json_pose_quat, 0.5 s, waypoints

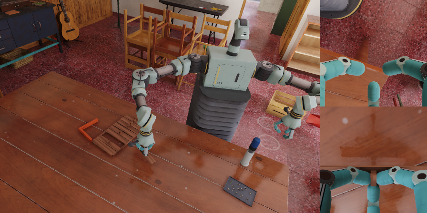R 513 -451 54, 0 0 -100, -98 -21 0, 7, tips 0 -12 133, 10 6 133, -9 5 132. L 345 331 140, -3 2 -100, -50 87 3, 29, tips 0 23 133, 19 -12 133, -19 -11 133. Base. Camera 1251 -383 997, -77 -1 -64, -8 99 8
{"right": {"position": [0.513, -0.451, 0.054], "rotation": [0.000, 0.778, -0.628, -0.001], "gripper": 0.007, "thumb": [0.000, -0.012, 0.133], "index": [0.010, 0.006, 0.133], "middle": [-0.009, 0.005, 0.132]}, "left": {"position": [0.345, 0.331, 0.140], "rotation": [0.014, 0.258, -0.966, -0.013], "gripper": 0.029, "thumb": [0.000, 0.023, 0.133], "index": [0.019, -0.012, 0.133], "middle": [-0.019, -0.011, 0.133]}, "base": [0.000, 0.000, 0.000]}

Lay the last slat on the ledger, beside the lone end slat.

{"right": {"position": [0.429, -0.619, 0.054], "rotation": [0.003, 0.850, -0.527, 0.002], "gripper": 0.000, "thumb": [0.000, -0.011, 0.132], "index": [0.008, 0.003, 0.131], "middle": [-0.009, 0.005, 0.131]}, "left": {"position": [0.345, 0.330, 0.140], "index": [0.020, -0.012, 0.133]}}
